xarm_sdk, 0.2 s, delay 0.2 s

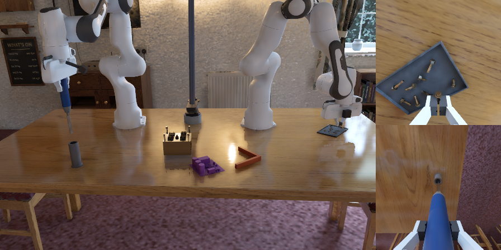R 561 -437 337, 0 0 -100, 100 0 0, 33. L 135 751 40, 0 0 -100, -30 95 0, 3. Camera 1678 177 585, -93 -12 -34, -11 99 -4
right.set_servo_cartesian([561.5, -437.4, 337.1, 179.9, -0.1, 89.9])
right.set_gripper_position(346)
left.set_servo_cartesian([134.6, 750.8, 39.8, -179.9, -0.2, -162.6])
left.set_gripper_position(30)

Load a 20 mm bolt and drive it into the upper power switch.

right.set_servo_cartesian([561.4, -437.4, 338.2, 179.9, 0.0, 89.8])
right.set_gripper_position(0)
left.set_servo_cartesian([174.9, 730.1, 51.0, -177.8, -3.9, -160.8])
left.set_gripper_position(0)
